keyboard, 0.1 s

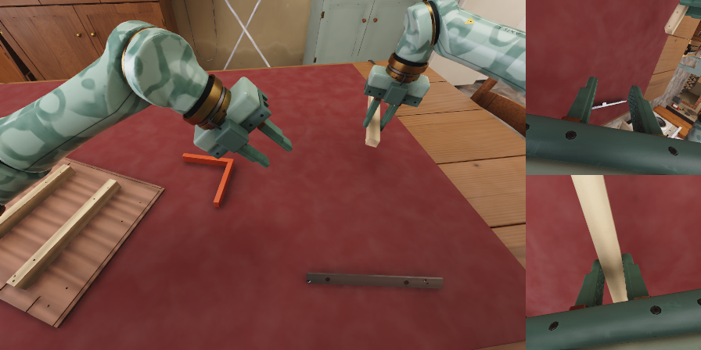R 271 342 450, -8 100 -1, 94 7 -33, 24. L 18 270 277, 68 73 8, 73 -68 8, 40. Base. Head -8 50. Camera 1191, 0 77 64, 100 0 0

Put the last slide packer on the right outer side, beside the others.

R> a15 r3 s18 q2 j3 x24 L> d8 f7 w2
